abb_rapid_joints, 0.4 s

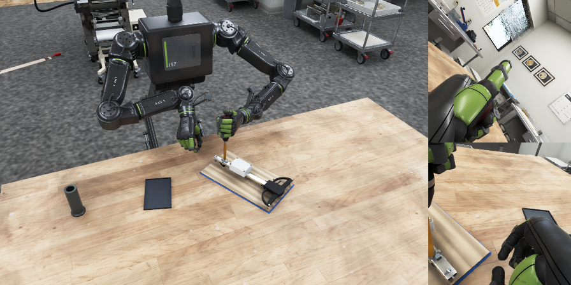R joints 60 27 -89 125 11 -106 131, 436 -51 64, 34 27 -90, 79 -61 11, 2, tips 18 35 106, 18 60 108, 6 43 74, -10 41 66, -21 39 59. L joints 52 42 -73 102 35 16 114, 481 -23 227, -18 -98 12, -98 17 -13, 0, tips 68 -95 79, 21 -39 75, 5 -32 67, -11 -30 64, -29 -45 75. Torso joints 357. Base. Camera 1402 -383 907, -73 30 -62, 37 93 1
T_ROB_R: MoveAbsJ [59.6,27.0,-88.6,124.6,11.5,-106.2,131.3], vmax, fine, tool0;
T_ROB_R: g_MoveTo 1.8;
T_ROB_R: Set_thumb [17.7,34.6,106.2];
T_ROB_R: Set_index [18.3,59.6,107.7];
T_ROB_R: Set_middle [6.4,43.3,73.8];
T_ROB_R: Set_ring [-9.9,40.7,65.7];
T_ROB_R: Set_little [-21.2,39.1,59.3];
T_ROB_L: MoveAbsJ [51.7,41.6,-72.8,101.6,35.4,15.5,114.1], vmax, fine, tool0;
T_ROB_L: g_MoveTo 0.0;
T_ROB_L: Set_thumb [67.6,-94.5,79.4];
T_ROB_L: Set_index [21.3,-38.5,75.4];
T_ROB_L: Set_middle [4.9,-31.6,66.7];
T_ROB_L: Set_ring [-11.0,-30.3,64.2];
T_ROB_L: Set_little [-28.7,-45.0,75.1];
Set_torso [357.2];
Set_base [0.0,0.0,0.0];

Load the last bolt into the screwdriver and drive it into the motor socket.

T_ROB_R: MoveAbsJ [59.6,27.0,-88.6,124.5,11.5,-106.2,131.2], vmax, fine, tool0;
T_ROB_R: g_MoveTo 1.6;
T_ROB_R: Set_thumb [17.8,35.4,106.5];
T_ROB_R: Set_index [18.4,58.6,108.2];
T_ROB_R: Set_middle [6.4,43.5,73.4];
T_ROB_R: Set_ring [-9.9,40.7,65.8];
T_ROB_R: Set_little [-21.1,39.1,59.4];
T_ROB_L: MoveAbsJ [51.2,41.4,-73.1,100.9,35.1,16.4,113.8], vmax, fine, tool0;
T_ROB_L: Set_thumb [64.8,-95.9,79.8];
T_ROB_L: Set_index [21.4,-38.9,71.8];
T_ROB_L: Set_middle [4.9,-33.7,61.9];
T_ROB_L: Set_ring [-11.7,-31.8,61.1];
T_ROB_L: Set_little [-28.7,-44.8,73.7];
Set_base [0.0,0.1,0.0];
